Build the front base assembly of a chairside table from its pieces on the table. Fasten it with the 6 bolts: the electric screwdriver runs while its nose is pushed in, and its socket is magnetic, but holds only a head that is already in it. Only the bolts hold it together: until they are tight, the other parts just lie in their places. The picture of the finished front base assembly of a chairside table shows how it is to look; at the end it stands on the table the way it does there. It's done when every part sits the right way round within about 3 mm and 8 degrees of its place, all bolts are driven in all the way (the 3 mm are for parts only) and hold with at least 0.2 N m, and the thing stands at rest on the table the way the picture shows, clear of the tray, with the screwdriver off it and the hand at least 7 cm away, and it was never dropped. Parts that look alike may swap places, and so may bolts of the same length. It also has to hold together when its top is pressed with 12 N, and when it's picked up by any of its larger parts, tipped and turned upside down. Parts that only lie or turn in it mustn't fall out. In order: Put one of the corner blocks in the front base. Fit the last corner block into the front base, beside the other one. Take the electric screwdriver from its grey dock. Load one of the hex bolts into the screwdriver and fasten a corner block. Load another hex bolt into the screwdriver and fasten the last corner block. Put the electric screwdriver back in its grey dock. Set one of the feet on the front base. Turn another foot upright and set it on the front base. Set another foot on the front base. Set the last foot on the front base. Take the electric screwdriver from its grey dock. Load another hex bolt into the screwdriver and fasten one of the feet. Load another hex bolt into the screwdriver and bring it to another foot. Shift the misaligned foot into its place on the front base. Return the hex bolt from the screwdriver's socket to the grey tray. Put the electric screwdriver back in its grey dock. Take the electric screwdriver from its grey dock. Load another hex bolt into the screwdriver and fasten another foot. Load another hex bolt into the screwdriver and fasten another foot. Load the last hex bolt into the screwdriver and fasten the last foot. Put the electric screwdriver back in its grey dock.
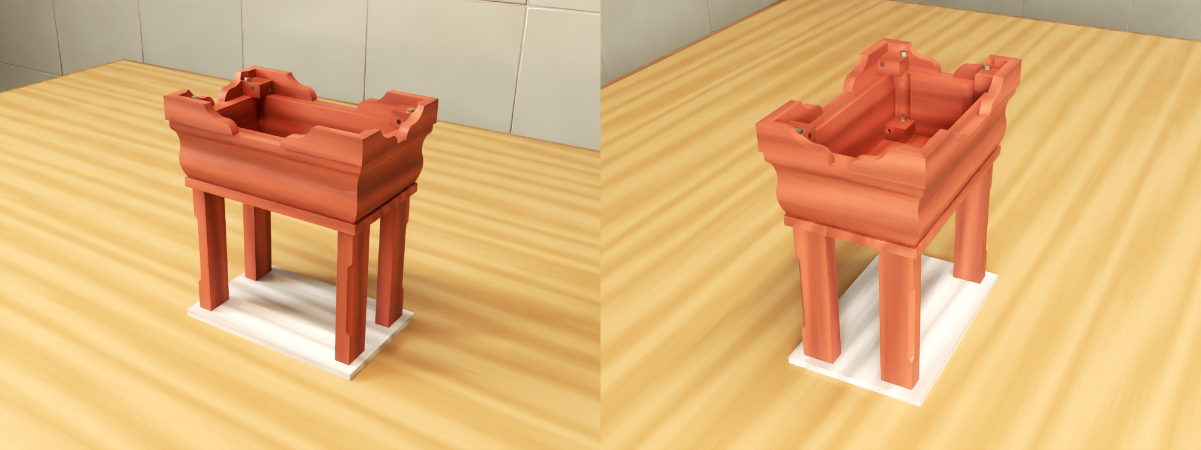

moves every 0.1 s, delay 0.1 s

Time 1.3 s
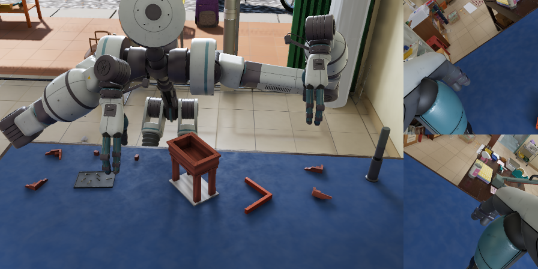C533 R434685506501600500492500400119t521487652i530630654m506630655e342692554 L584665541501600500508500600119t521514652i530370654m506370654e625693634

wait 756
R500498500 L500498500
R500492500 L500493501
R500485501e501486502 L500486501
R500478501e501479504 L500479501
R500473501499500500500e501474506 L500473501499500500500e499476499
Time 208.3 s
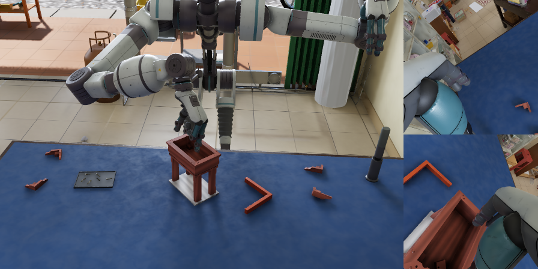C533 R485703556471596501562520424064t522501653i522616657m508555593e385683615 L635625581501600500508499600119t521514652i530370654m506370654e676652676

R499503502504497497500t500505500i500504498
R498502501504497498500t500505500i500504498
R498502501504497498500t500505500i500505498
R498501501504497498500t500505500i500510498
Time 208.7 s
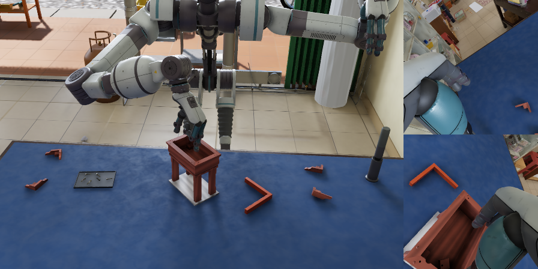C533 R484704556474596505566521428056t521507653i522614657m508555593e384684617 L635625581501600500508499600119t521514652i530370654m506370654e676652676

R498502501504497497500t500505500
R498502501504497497500t500504500
R498503501504497498500t500504500
R498502501504497498500t500504500e496498502
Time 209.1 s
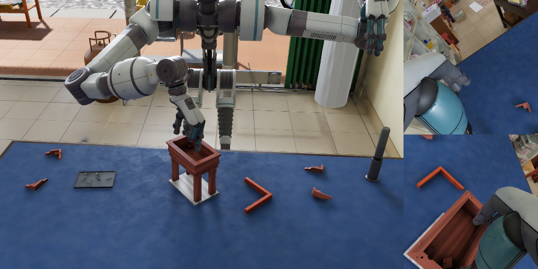C533 R484705557477597509570523432055t522512653i522622655m508555593e383684618 L635625581501600500508499600119t521514652i530370654m506370654e676652676

R498502501503497497500t500504500
R498502501503497497500
R499502502504497497500t500502500
R499502501504497498500t500502500
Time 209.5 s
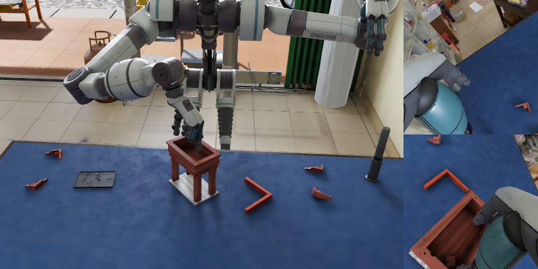C533 R483705558480597513574523436052t522516653i522622655m508555593e381684619 L635625581501600500508499600119t521514652i530370654m506370654e676652676

R499503501504497498500
R498504501504496498500t500502500
R498503502504497497500
R498502502503497497500
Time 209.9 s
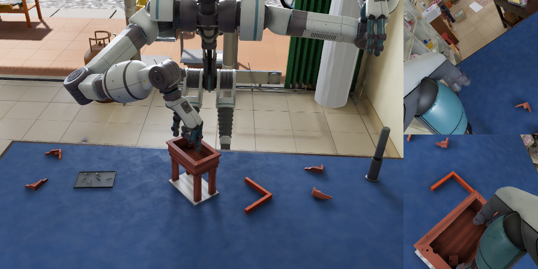C533 R483707559483597517577524441050t522518653i522622655m508555593e381686620 L635625581501600500508499600119t521514652i530370654m506370654e676652676

R499502502503497498500t500501500
R499502501503498498500
R499503501502499499500t500501500
R498504501501499499500
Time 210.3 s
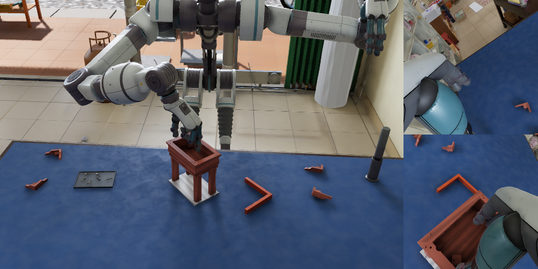C533 R482708559485597520580524444049t522519653i522622655m508555593e381687621 L635625581501600500508499600119t521514652i530370654m506370654e676652676

R498510502t500501500
R497515501
R497519501501500500500t500499500i500499500
R497518500t500502500i500496501m500500498
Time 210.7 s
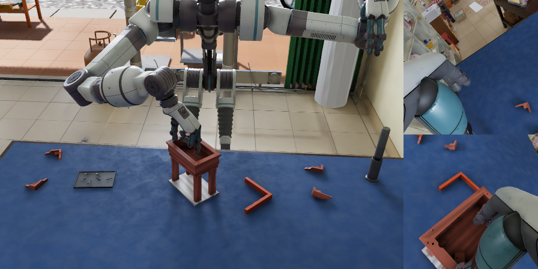C533 R481711560485597520580524445050t522518653i522621655m508555593e380688622 L635625581501600500508500600119t521514652i530370654m506370654e676652676

R497522501t500505500i500496501m500499496
R497524500t499509500i500498501
Rt498512500i499500500m500500496
R497520499i500501500m500500496
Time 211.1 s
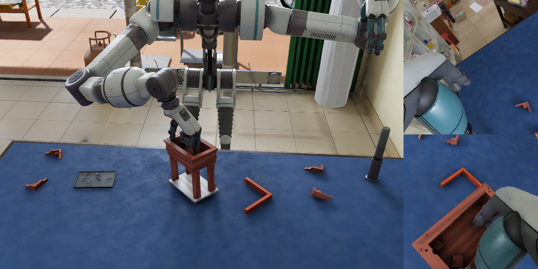C533 R481714560481595523579529446061t526504653i522616657m508554588e381688621 L636625582501600500508500600119t521514652i530370654m506370654e676652676

Rt496518500m500500496
Rt498517500m500500497
Rt498519500i500499500m500501497
R499515500t498520500i500498500m500501497
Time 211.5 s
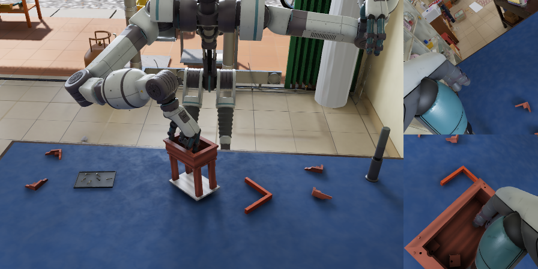C533 R481714560482596523579528446060t523505653i522616657m508554584e381689622 L635625582501600500508500600119t521514652i530370654m506370654e676652676

Rt499521500i500497501m500501497
Rm500501497
hold
Rm500500498
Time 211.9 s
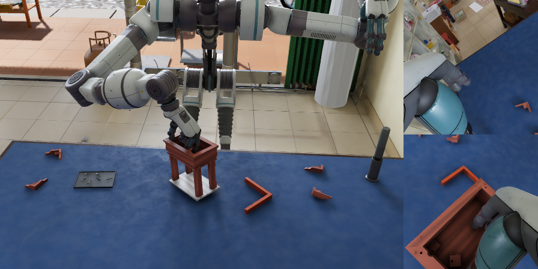C533 R481714560481595523579529446058t523505653i522613657m508556580e381689621 L635625582501600500508500600119t521514652i530370654m506370654e676652676

Ri500501500
hold
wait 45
R497517503497497494500
R488523517496489492500
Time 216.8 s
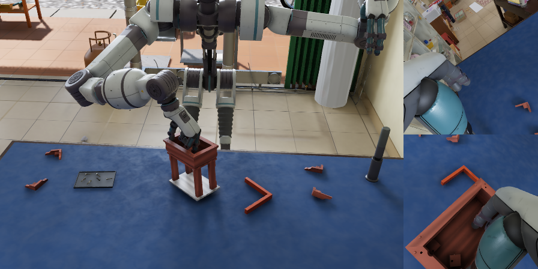C533 R481714560481595523579529446058t523506653i522613657m508555579e381689622 L635625582501600500508500600119t521514652i530370654m506370654e676652676

R481530528495482491500
R483533523496486492500
R498501497500500500500
R502500492500501500500
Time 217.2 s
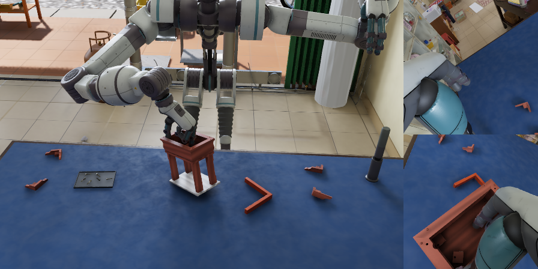C533 R476714567483597516588522457051t523512653i522612657m508556579e375689628 L635624583501600500508500600119t521514652i530370654m506370654e676652676

hold
hold
R501501494500502500500
R500500494
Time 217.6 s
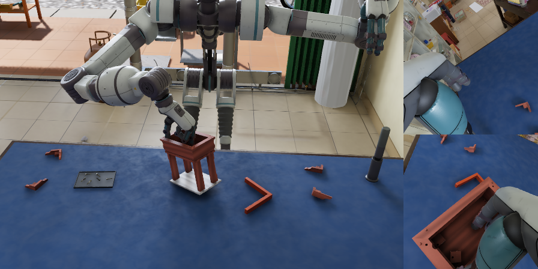C533 R477714567482597517588523458050t523512653i522611658m508556579e376689627 L636625582501600500508500600119t521514652i530370654m506370654e676652676

hold
R500506501i500499499
Rt498506499
hold
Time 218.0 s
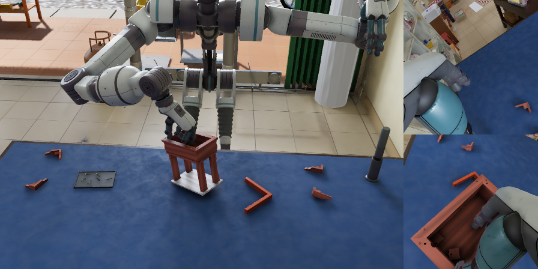C533 R477712565482597518587524457042t522521653i522611657m508556579e376689626 L635625581501600500508500600119t521514652i530370654m506370654e676652676

Rt500507499i500499500
R500506499t501508500i500498500
hold
hold
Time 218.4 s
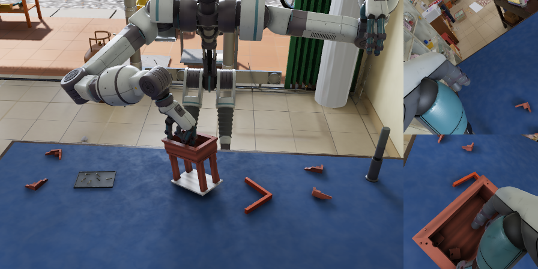C533 R477712565482597518587524457040t522522653i522610656m508556579e376688626 L635625581501600500508500600119t521514652i530370654m506370654e676652676

Rt500508499i500499500
hold
Ri500499500
hold
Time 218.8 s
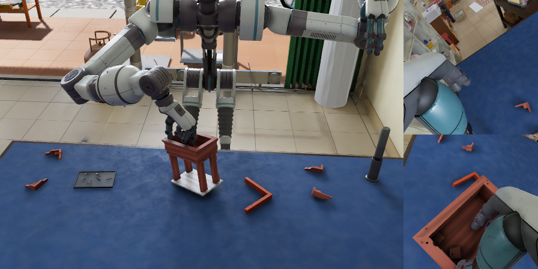C533 R477712565482597518587524457038t522524653i522609656m508556579e376688626 L635625582501600500508500600119t521514652i530370654m506370654e676652676

R500507500i500499500
Rt500507500
hold
hold
Ri500499500
hold
Rt501508499
hold
Rt500508499
Ri500499500
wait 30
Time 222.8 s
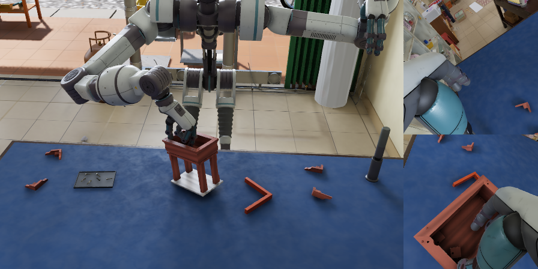C533 R477712565482597518587524457035t521525653i522607656m508556579e376688626 L635625582501600500508500600119t521514652i530370654m506370654e676652676

hold
hold
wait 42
Rt501505499i500499499
Rt501502500i500498499
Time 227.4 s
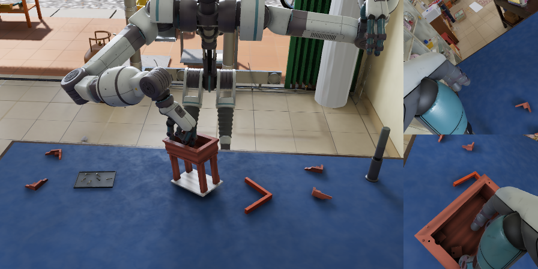C533 R477714565483597518587524457028t521533652i522607656m508556579e376689627 L635625581501600501508499600119t521514652i530370654m506370654e676652676

Ri500498499
Rt501503500i500496500
Rt501504500i500495500
Rt501504500i500495500
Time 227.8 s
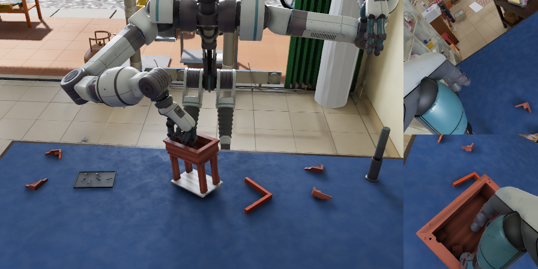C533 R477714565483597517587523457022t521537652i522603655m508556579e375689627 L635625581501600500508500600119t521514652i530370654m506370654e676652676

Rt501504500i500495499
Rt501505500i500494499
Rt501505500i500494499
Rt501505500i500495500
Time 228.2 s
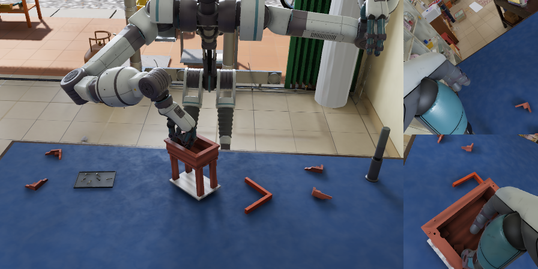C533 R477714565483597517587523457011t522544651i522595655m508556579e375689627 L635625581501600500508499600119t521514652i530370654m506370654e676652676

Rt500504500i500495500
Rt500499501i500499500m500500501
Rt499480503i499510500m500499506
R501500499t499461503i499521501m500499511
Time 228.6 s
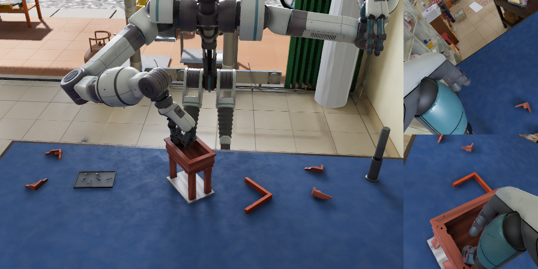C533 R477714565483597517587523457007t522546652i522591654m508555579e375689627 L635625581501600500508499600119t521514652i530370654m506370654e676652676

Rt500464502i499522500m500501509
R501501499500500501500t500463498m500500508
R501500499501500501500t500472496
R502500499501500501500t500477496i500501500
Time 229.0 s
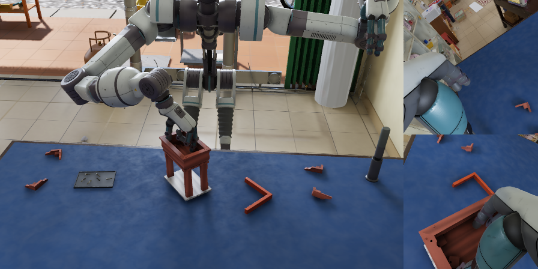C533 R477714565483597517587523457058t522506654i521615655m508555591e376689626 L635625581501600500508499600119t521514652i530370654m506370654e676652676

R502500498501500501500t500485497
R501501498501500502500t501491498
R501500497502500502500t499504501i500498500
R502500497502500502500t499512503i501494501m500500497
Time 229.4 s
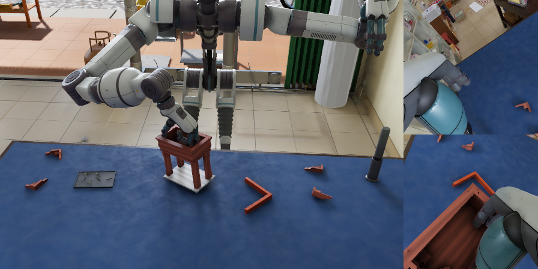C533 R478714564481596519587525457072t523492651i521615655m508554593e378689625 L635625581501600500508499600119t521514652i530370654m506370654e676652676

R502500497502500502500t499516503i501491501m500499496
R502502497t499512501m500500496
R503503497501499502500i500496500m500500496
R503502497502499502500t498493499i499509499m500501504
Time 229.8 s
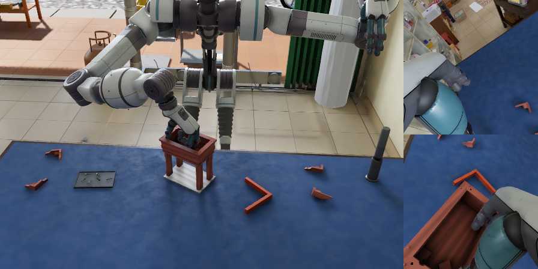C533 R479714563479595521586529457052t523508654i522606656m508554589e380688622 L635625581501600500508499600119t521514652i530370654m506370654e676652676

R503501496502500502500t497490499m500500505
R503500496502500501500t497490498
R504500497502500501500t498494498
R503500497502500502500t498496499
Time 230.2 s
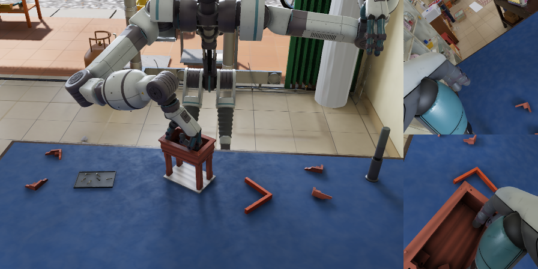C533 R480714562476594524585532459065t522499653i521615655m508554593e383688619 L635625581501600501508499600119t521514652i530370654m506370654e676652676

R503501497t498498500
R503502497501500502500t499501501
R503503497502500502500t501504501
R503501497502500502500
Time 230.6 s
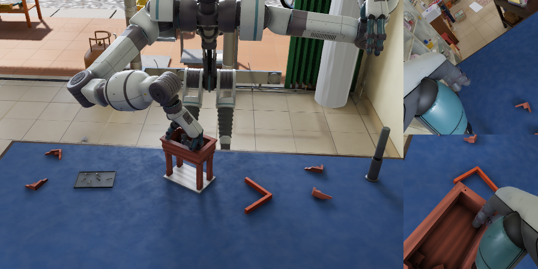C533 R481714561474593526584535459066t520497653i521614655m508554593e385687617 L635625581501600500508499600119t521514652i530370654m506370654e676652676

R503502497502500502500t501503500
R503502498
R503503498502500502500
R502504498t500502500i500503499
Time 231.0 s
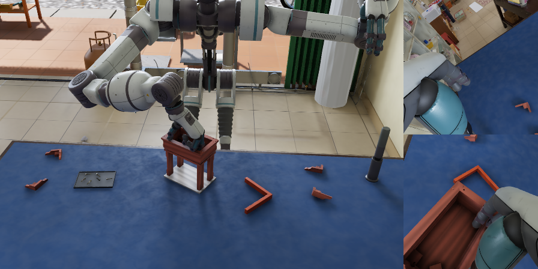C533 R482714560473592527584536460063t521500653i521613655m508554593e387687616 L635625581501600500508500600119t521514652i530370654m506370654e676652676

R502505498m500501501
Ri500504499
Ri500505499
R502506499t500503501i500506499
hold
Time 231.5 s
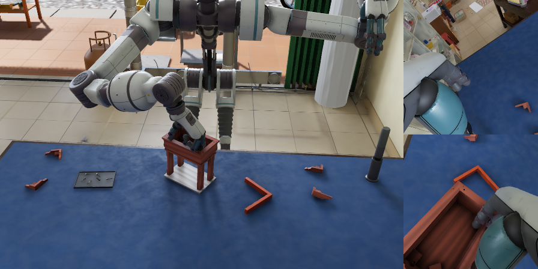C533 R483714560472592527584537460063t522500653i521613655m508554593e388686615 L635625582501600500508500600119t521514652i530370654m506370654e676652676

Ri500507499
R501506499502500501500
Ri500507498
Rm500501501
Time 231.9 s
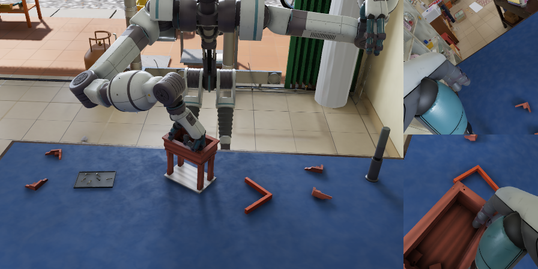C533 R483714559472592528584538460063t522500653i521614655m508554593e388686615 L635625582501600500508500600119t521514652i530370654m506370654e676652676

Rt499503500i500507498
Ri500509498m500501501
hold
Ri500509498
Ri500509498
Ri500510498
hold
hold
Ri499510498
Rt498502500
Ri499510498
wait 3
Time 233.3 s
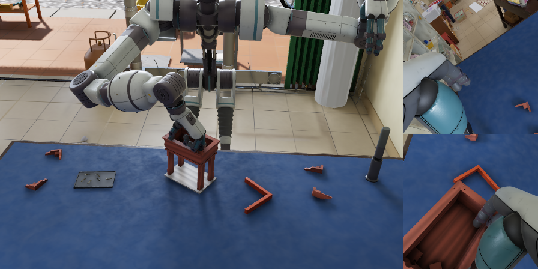C533 R483714560472592528584538460065t522501653i521618655m509555593e388686615 L635625582501600500508500600119t521514652i530370654m506370654e676652676

hold
Ri500508499
Rm501500500
Rt497502500
R501505499
Ri501505498
hold
Ri501504499m499500500
R501507499
Ri500505499
Rt498502501
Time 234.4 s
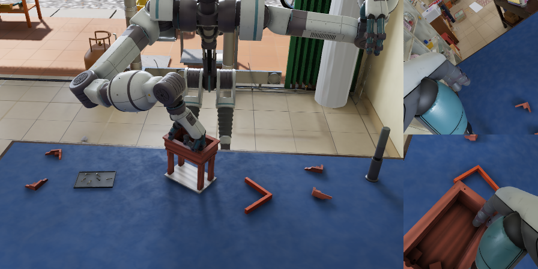C533 R483714559472592528584537460064t521501653i522617655m508554593e388686615 L635625582501600500508500600119t521514652i530370654m506370654e676652676

Ri499504499
hold
R502505499t499502500
hold
Ri499504498
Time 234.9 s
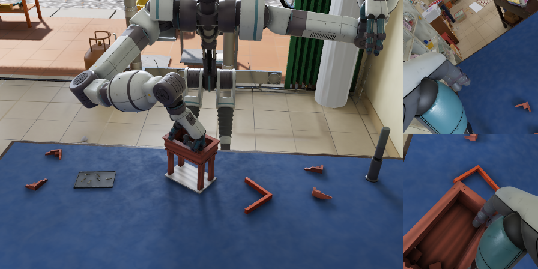C533 R483714559472592528584538460064t521500653i522616655m508554593e388686615 L635625582501600500508500600119t521514652i530370654m506370654e676652676

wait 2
R501507499
hold
Ri499507499
hold
Rt500502500m500501500
hold
Ri499506499m500501501
hold
Rt500503500
hold
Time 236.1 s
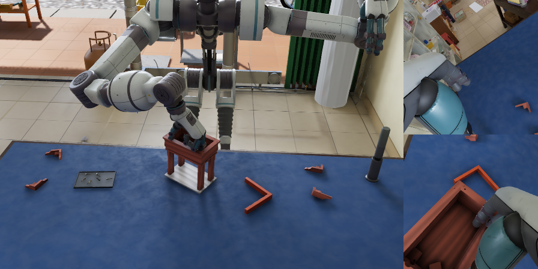C533 R483714559472592528584537461064t521501653i521616655m508554593e388686615 L635625582501600500508500600119t521514652i530370654m506370654e676652676

hold
Ri499504499
hold
hold
Rm500501502
Ri499503499
Rt500504501
hold
hold
hold
hold
Ri500503499
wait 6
Rm500502502
hold
hold
hold
Ri499504499m500502501
hold
hold
Ri500505499m500501502
hold
R500506499
R500506500
R499506500
hold
